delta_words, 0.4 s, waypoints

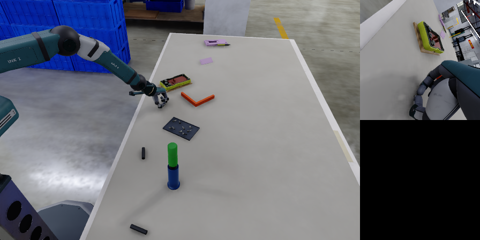R -82 793 1013, 32 94 -14, 48 -3 88, 0, tips 18 35 106, 19 54 108, 7 43 64. Base. Camera 1551, 0 66 75, 100 0 0

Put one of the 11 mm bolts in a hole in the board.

R up 4 near 1 tipaway 0t501505498i501495498m500501499 B500500500
